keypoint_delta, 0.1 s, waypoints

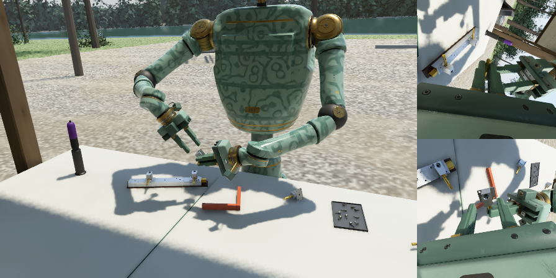R -75 416 1040, 59 80 -4, 79 -59 -15, 38. L -46 456 997, -88 26 40, -29 -96 -1, 7. Base. Camera 618, -1 35 94, 100 4 0

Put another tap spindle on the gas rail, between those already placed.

R502502500 L499499500503508500500496500 B500500500
